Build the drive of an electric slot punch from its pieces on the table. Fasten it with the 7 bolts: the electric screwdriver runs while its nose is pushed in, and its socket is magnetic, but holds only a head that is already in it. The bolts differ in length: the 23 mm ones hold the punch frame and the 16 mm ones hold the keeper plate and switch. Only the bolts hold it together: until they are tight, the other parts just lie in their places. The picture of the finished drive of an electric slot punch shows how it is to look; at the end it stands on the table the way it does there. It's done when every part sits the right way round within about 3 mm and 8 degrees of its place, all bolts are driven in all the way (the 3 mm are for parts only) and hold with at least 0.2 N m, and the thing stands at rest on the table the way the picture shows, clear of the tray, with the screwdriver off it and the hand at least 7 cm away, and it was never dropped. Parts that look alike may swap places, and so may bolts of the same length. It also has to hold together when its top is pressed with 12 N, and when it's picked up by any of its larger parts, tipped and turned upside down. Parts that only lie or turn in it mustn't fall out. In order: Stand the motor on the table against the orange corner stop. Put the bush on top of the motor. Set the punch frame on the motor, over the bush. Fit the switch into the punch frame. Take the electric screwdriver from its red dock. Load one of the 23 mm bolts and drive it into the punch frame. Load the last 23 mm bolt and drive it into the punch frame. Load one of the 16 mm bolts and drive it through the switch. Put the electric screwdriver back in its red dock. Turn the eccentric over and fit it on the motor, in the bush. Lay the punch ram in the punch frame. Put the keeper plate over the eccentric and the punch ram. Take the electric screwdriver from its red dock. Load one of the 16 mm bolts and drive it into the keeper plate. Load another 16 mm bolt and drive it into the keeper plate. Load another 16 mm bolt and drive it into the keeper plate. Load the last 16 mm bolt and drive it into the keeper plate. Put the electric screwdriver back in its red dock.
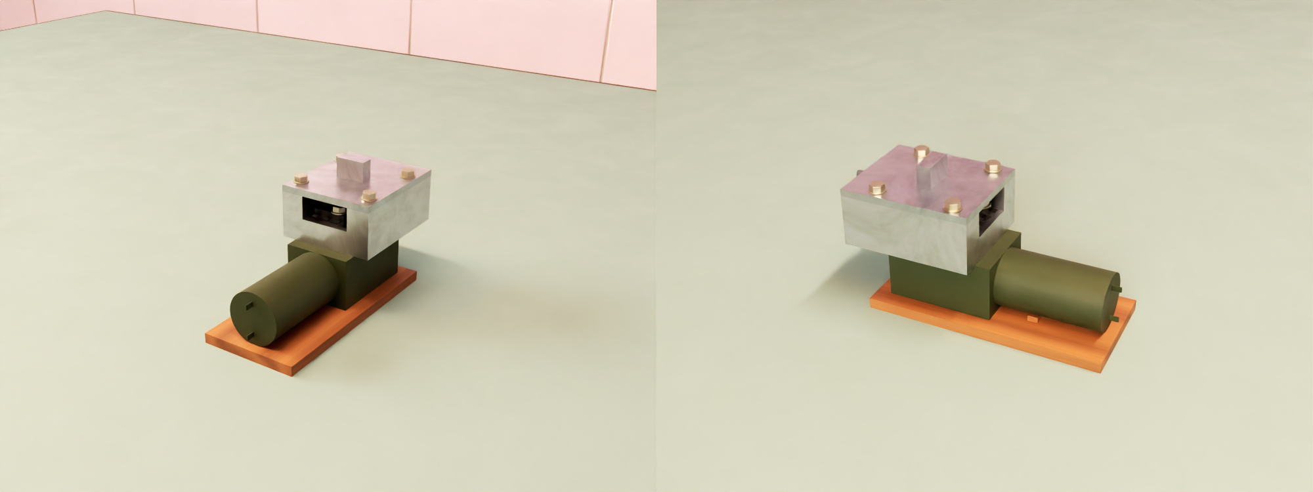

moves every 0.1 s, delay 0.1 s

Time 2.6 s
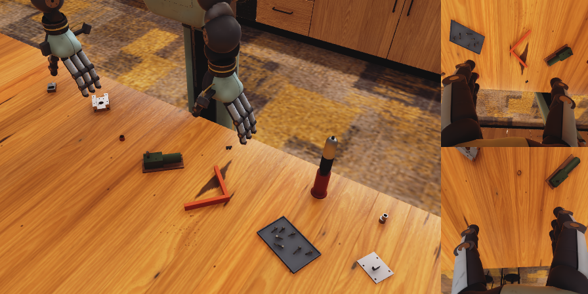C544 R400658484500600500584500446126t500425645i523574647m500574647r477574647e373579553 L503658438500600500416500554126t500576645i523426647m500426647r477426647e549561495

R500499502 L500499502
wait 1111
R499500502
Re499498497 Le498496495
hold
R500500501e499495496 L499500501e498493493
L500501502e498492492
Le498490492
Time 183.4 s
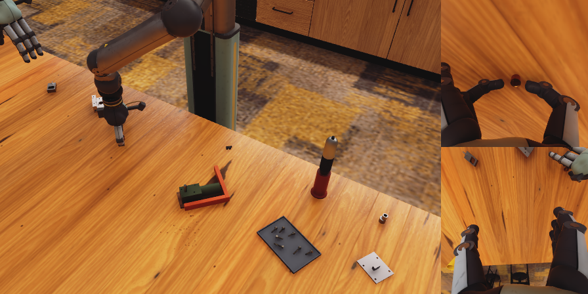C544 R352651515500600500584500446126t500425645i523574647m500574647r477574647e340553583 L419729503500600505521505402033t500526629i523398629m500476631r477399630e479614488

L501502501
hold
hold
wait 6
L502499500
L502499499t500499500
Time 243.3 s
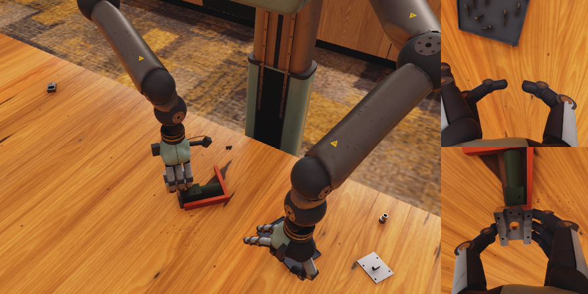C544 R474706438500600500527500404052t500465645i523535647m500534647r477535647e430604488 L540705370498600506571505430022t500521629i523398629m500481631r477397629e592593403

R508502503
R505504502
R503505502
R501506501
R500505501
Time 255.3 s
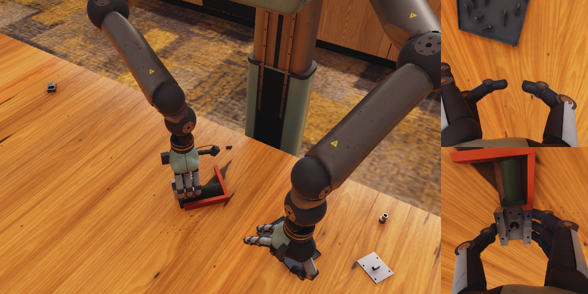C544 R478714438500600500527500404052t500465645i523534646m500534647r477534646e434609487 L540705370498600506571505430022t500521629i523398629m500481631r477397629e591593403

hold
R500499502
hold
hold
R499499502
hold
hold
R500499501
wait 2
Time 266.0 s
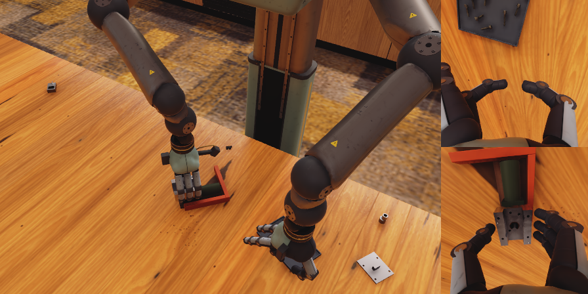C544 R478714438500600499527500404069t500456645i523542647m500542647r477542647e434609487 L540705370498600506571505430022t500521629i523398629m500481631r477397629e591593403

R500487502
R500483502
R500483502
R500487501e498491497
R500492501
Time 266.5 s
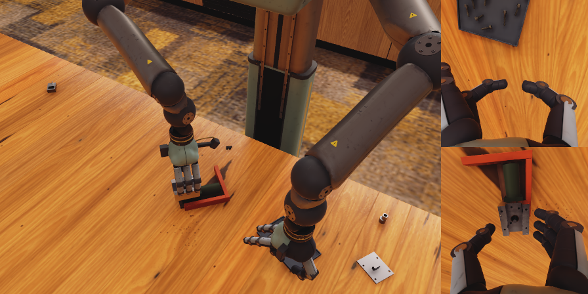C544 R478707438500600499527499404069t500456645i523542647m500542647r477542647e431605487 L540705370498600506571505430022t500521629i523398629m500481631r477397629e591593403

hold
hold
hold
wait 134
R498497503 L500498505
R495493504 L500498510499498500500
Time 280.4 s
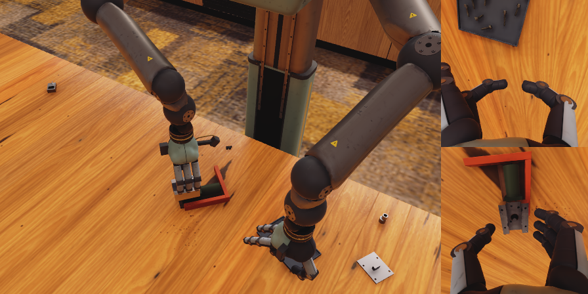C544 R477706438500600500527500404069t500456645i523542647m500542647r477542647e431604487 L540705370498600506571505430022t500521629i523398629m500481631r477397629e592593403

R489487508 L502498518498496501500
R482482512e482485509 L503498527498494502500
R476479516e476476511 L505497537497491503500
R469476520 L506497547496488503500
R465478524 L506497552497486504500
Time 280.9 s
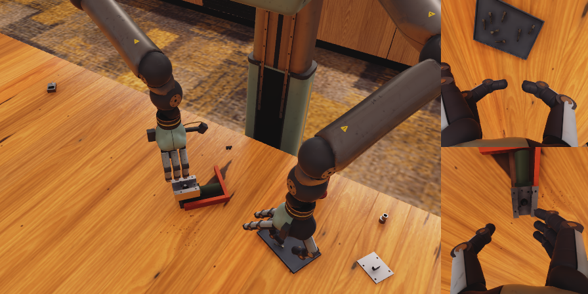C544 R466696444500600499527499404069t500456645i523542647m500542647r477542647e419596493 L542705386495600500580504441022t500521629i523398629m500481631r477397629e606593406

R462481527e470483530 L503497553498484506500
R460487528 L500499552498482506500
R458491528 L499501552499480507500
R458496528 L495503551500479508500e512508508
R459500529 L491504552501477508500m500499500
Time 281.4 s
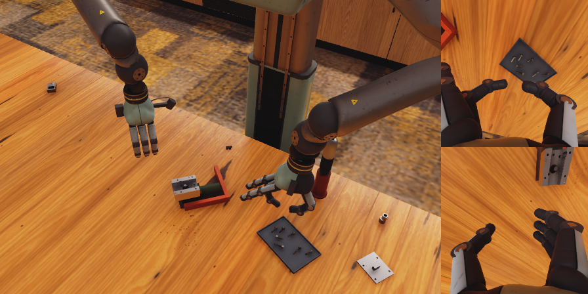C544 R444689459500600499527499404069t500456645i523542647m500542647r477542647e404589513 L541705415484598493595514473022t500521629i523398629m500481631r477397629e618597412

R461506528e485495535 L489505550502475507500
R462512526 L489506549503474507500
R467515522 L489507548503473507500
R474516519 L489507547504473506500
R482513513 L488507547505472505500
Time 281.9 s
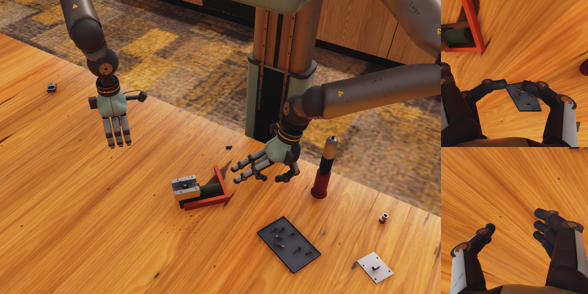C544 R425696472500600499527499404069t500456645i523542647m500542647r477542647e398589530 L535708441477596488594526522023t500521629i523398629m500480631r477397629e616608416

R489509508 L489507545505472504500
R494504504 L489506541505472503500
L488505539505472502500
L491503526503480501500e485530517
L497501511e503519518
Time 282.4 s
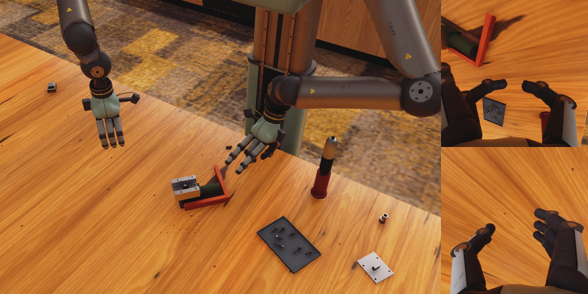C544 R422699474500600499527499404069t500456645i523542647m500542647r477542647e397589533 L528711461479596485571526566023t500521629i523398629m500480631r477397629e606626423

L501501502e515513518
L502501500500500500500e518513519
Le517511520
Le516510520
Le515510520
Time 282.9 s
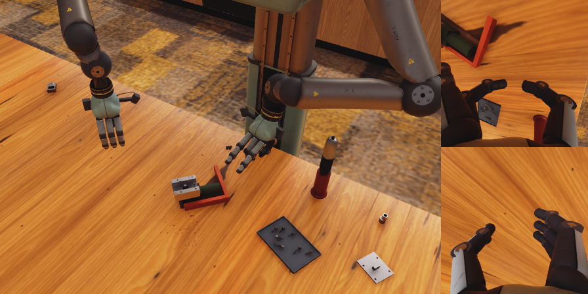C544 R422698474500600499527499404069t500456645i523542647m500542647r477542647e397589533 L528712461479597485570526567023t500521629i523398629m500480631r477397629e614633434

Le514510521
L500499501500500501500e513509522
Le513509523
Le511508523
L499500504500497500500t500501500e507510524
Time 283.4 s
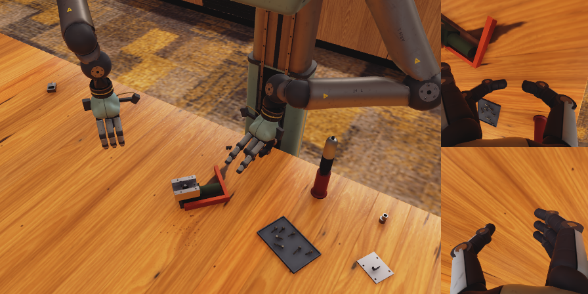C544 R422698474500600499527499404069t500456645i523542647m500542647r477542647e397590533 L528712461479597485570526567023t500521629i523398629m500480631r477397629e621638447

L492503518502487500500
L485506530505476500500
L480508535506472499500
L479509535505471498500
L478510534505472497500
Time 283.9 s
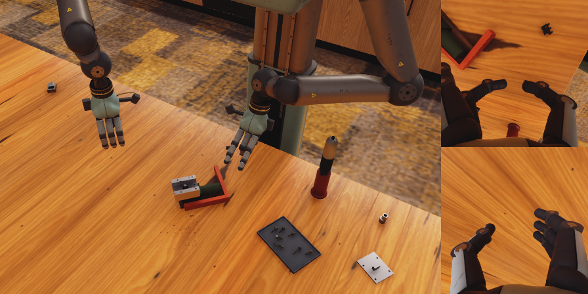C544 R422698474500600499527499404069t500456645i523542647m500542647r477542647e397590533 L520716476487598486537518591024t500522628i523398629m500480631r477397629e613650465

L478511531505473496500
L479513530505474496500
L481513525504478496500
L485512520504483497500
L490510514503488498500
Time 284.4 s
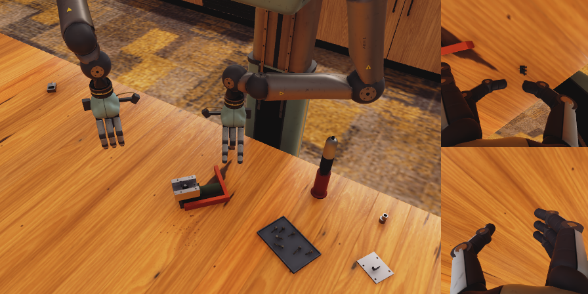C544 R422699474500600499527499404069t500456645i523542647m500542647r477542647e397590533 L509723490499600492495508600024t500522628i523398629m500480631r477397629e597658478

L495507507501493499500
L498505503
L500502501500499500500
hold
hold
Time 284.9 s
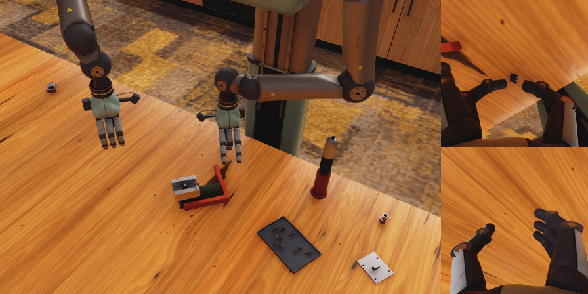C544 R422699474500600499527499404069t500456645i523542647m500542647r477542647e397590533 L508725492501600493488507599024t500522628i523398629m500480631r477397629e594658479

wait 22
Lt500499501
L502501500
L502503499t500499500m500501500
L503506498m500502499
L504508498t500497499i500503502m500505498r500503503
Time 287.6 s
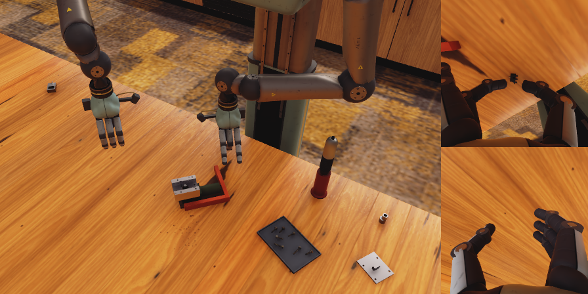C544 R422699474500600499527499404069t500456645i523542647m500542647r477542647e397590533 L508726492501600493489507599023t500521629i523398629m500481631r477397629e595658479

L503508498t500495498i500506505m500508497r500506505
L502506499t500494497i500506505m500508496r500506505
L501503500501501501500t500495498i500506505m500507497r500506505
L501501500t500501501i500495496m500496502r500496496
L501500500500500500500m500494504
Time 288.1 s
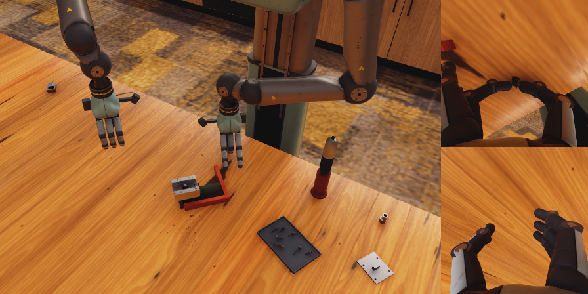C544 R422699474500600499527499404069t500456645i523542647m500542647r477542647e397590533 L509730491501600494489506599008t500516627i523404635m500490627r477403634e595658478

Lt500503502r500494495
Lt500498501m500502502
Lt500494500
Lt500494500m500505500
Lt500495500m500505500
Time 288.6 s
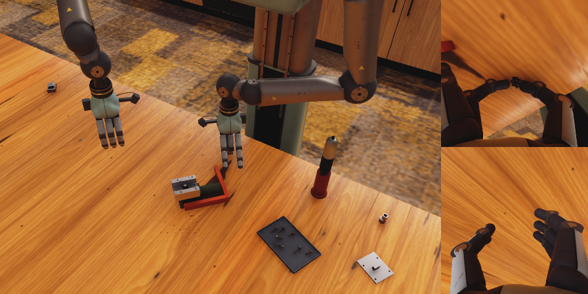C544 R422699474500600499527499404069t500456645i523542647m500542647r477542647e397590533 L509730491501600494489506599011t500515629i523398629m500487631r477397629e595658478

Lt500501500m500501499
Lt500499499i500501500m500504498r500501501
Lt500498497i500503503m500507495r500504503
Lt500496497i500506505m500507495r500507506
Lt500495497i500506505m500509495r500507505
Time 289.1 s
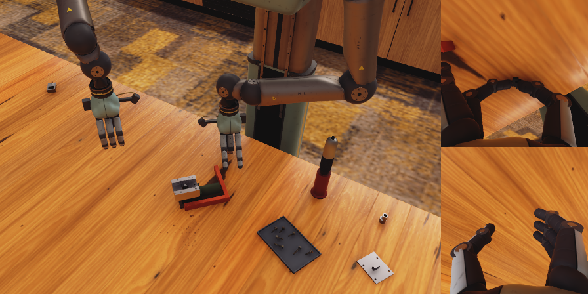C544 R422699474500600499527499404069t500456645i523542647m500542647r477542647e397590533 L509730491501600494489506599008t500514629i523399631m500488630r477400631e595658478

Li500506505r500506505
Lt500494497i500506505r500506505
Li500507505r500507504
Lm500509495r500507505
hold
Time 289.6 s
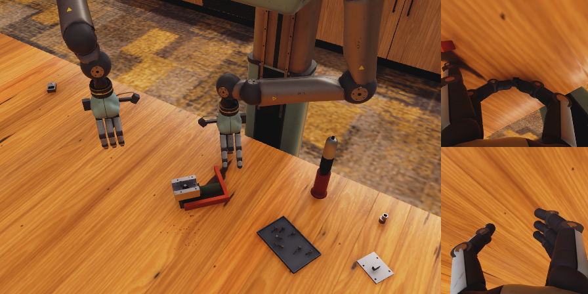C544 R422699474500600499527499404069t500456645i523542647m500542647r477542647e397590533 L509730491501600494489506599007t500514629i523409638m500489630r477410639e595658478

Li500504503r500507504
Li500505503r500503502
Li500504502r500502501
Li500501500r500503501
Li500502501r500502501
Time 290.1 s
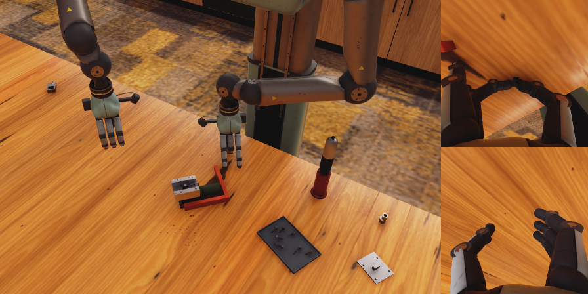C544 R422699474500600499527499404069t500456645i523542647m500542647r477542647e397590533 L509729491501600493489507599007t500514629i523413641m500489630r477414641e595658478

Li500505503r500503502
Lr500505503
Lr500504502
Li500503502r500502501
Lr500503501
Lr500504502
Li500501501
Li500501500r500505503
Li500500499
Li500498498r500505502
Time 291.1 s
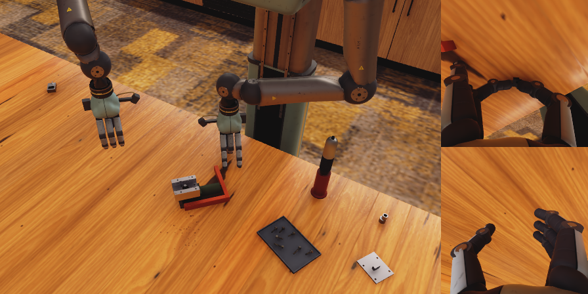C544 R422699474500600499527499404069t500456645i523542647m500542647r477542647e397590533 L509729491501600493489507599007t500514629i523414642m500489630r477415642e595658477

Lr500503502
Lr500503502
Lr500505502
Lr500502501
hold
Lr500504502
Lr500504502
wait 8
L501499501
L501497500
L502493498501501501500r500504502
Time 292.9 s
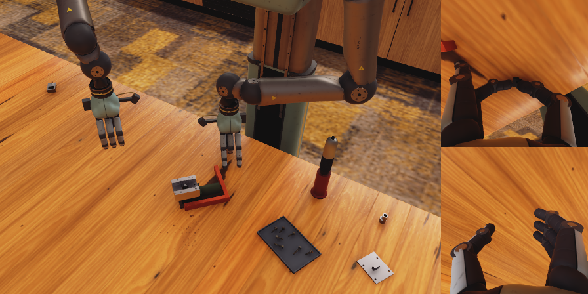C544 R422699474500600499527499404069t500456645i523542647m500542647r477542647e397590533 L509729491501600493489507599007t500514629i523416643m500489630r477418643e595658478

L503488494500503503500
L505484488498508504500r500502501
L506480480497513506500r500502501
L506478472496517509500
L507478467495521510500
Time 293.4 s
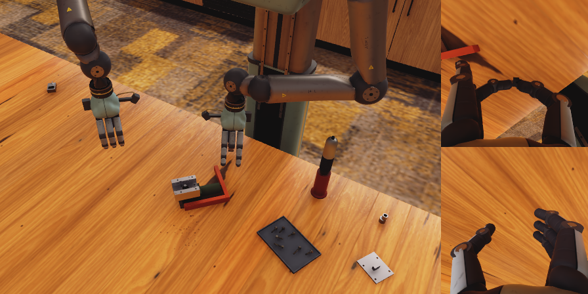C544 R422699474500600499527499404069t500456645i523542647m500542647r477542647e397590533 L510720482490599490507511599007t500514629i523416643m500489630r477421645e604655472

L504480463495525510500e523487478
L500482463495527509500
L494485464494527507500
L487487464494528505500
L482490464494527502500
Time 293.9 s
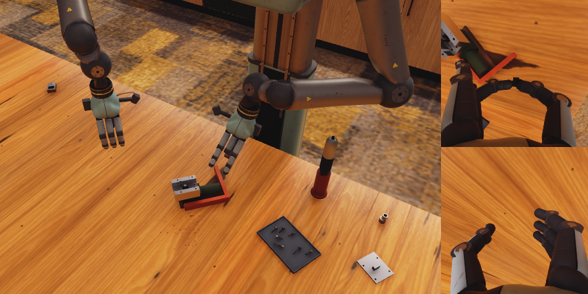C544 R422698474500600499527499404069t500456645i523542647m500542647r477542647e397590533 L508710462470595490551525582007t500514629i523416643m500489630r477421645e610650463

L481491464494527499500e466506484
L476492467493527497500
L470495471494526494500e446498463
L467499475494523493500e443489455
L467502479494519492500e446481455
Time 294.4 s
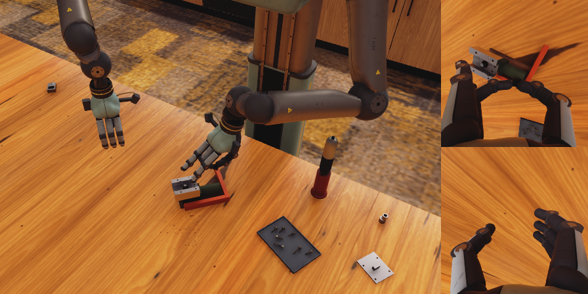C544 R422699474500600499527499404069t500456645i523542647m500542647r477542647e397590533 L493707445472596494585527544007t500514629i523416643m500489630r477421645e587650447

L473506485496514493500e455480465
L479507490497510495500
L488506495498506497500
L496505499
L499503500
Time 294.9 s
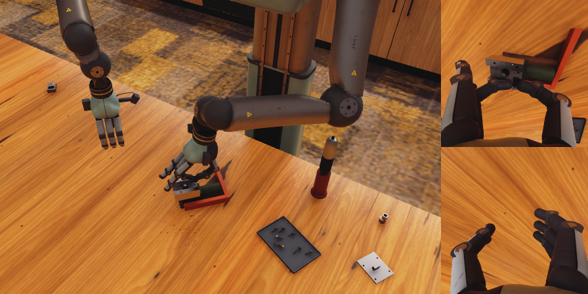C544 R422699474500600499527499404069t500456645i523542647m500542647r477542647e397590533 L483711440480598493594521528007t500514629i523416643m500489630r477421645e572644438

L501501501500500500500
hold
hold
hold
hold
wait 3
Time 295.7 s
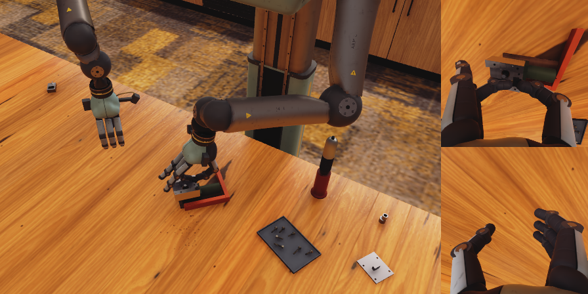C544 R422699474500600499527499404069t500456645i523542647m500542647r477542647e397590533 L483711440480598493594521528007t500514629i523416643m500489630r477421645e572644438

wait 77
L501500500500500499500
L501501500501499499500
L502502500502499499500
L502504500502499499500
L501504500
L501504501
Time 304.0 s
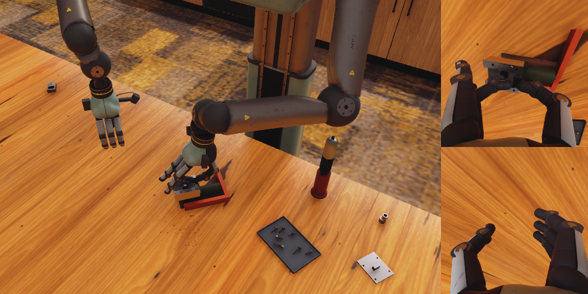C544 R422699474500600499527499404069t500456645i523542647m500542647r477542647e397590533 L483713440482598495594519530007t500514629i523416643m500489630r477421645e571644438

L501504502
L501504503
L501503503
L501503502
L501503501
